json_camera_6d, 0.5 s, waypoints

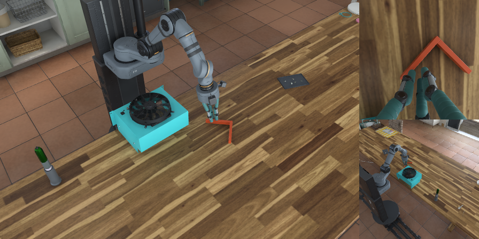R 164 -8 1593, 22 71 67, 94 2 -33, 15. Base. Camera 1205, -4 -69 -72
{"arm": {"position": [0.164, -0.008, 1.593], "rotation": [0.245, -0.709, 0.662, 0.945, 0.021, -0.327], "gripper": 0.015}, "base": [0.000, 0.000, 0.000]}

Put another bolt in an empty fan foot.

{"arm": {"position": [0.165, -0.009, 1.594], "rotation": [0.244, -0.707, 0.663, 0.945, 0.022, -0.325], "gripper": 0.015}, "base": [0.001, 0.083, 0.001]}
